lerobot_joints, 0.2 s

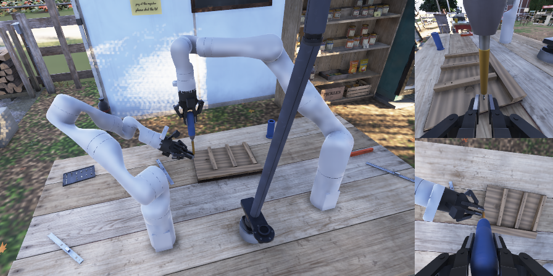R joints 42 44 -28 50 19 90 -56, 423 135 1044, 0 -1 -100, 10 -99 1, 32. L joints -40 70 -50 100 -10 53 121, 430 158 846, -30 -83 -47, -94 34 1, 14. Camera -545 268 1596, 81 -17 -56, -24 -97 -5
{"right_j1.pos": 41.5, "right_j2.pos": 43.9, "right_j3.pos": -27.6, "right_j4.pos": 49.5, "right_j5.pos": 19.1, "right_j6.pos": 90.5, "right_j7.pos": -56.3, "right_grip.pos": 37, "left_j1.pos": -39.8, "left_j2.pos": 70.1, "left_j3.pos": -49.9, "left_j4.pos": 100.2, "left_j5.pos": -10.3, "left_j6.pos": 52.7, "left_j7.pos": 121.5, "left_grip.pos": 16}

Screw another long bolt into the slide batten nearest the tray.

{"right_j1.pos": 41.5, "right_j2.pos": 43.9, "right_j3.pos": -27.6, "right_j4.pos": 49.4, "right_j5.pos": 19.1, "right_j6.pos": 90.6, "right_j7.pos": -56.3, "right_grip.pos": 26, "left_j1.pos": -40.1, "left_j2.pos": 70.1, "left_j3.pos": -49.8, "left_j4.pos": 99.9, "left_j5.pos": -10.1, "left_j6.pos": 53.2, "left_j7.pos": 121.5, "left_grip.pos": 16}
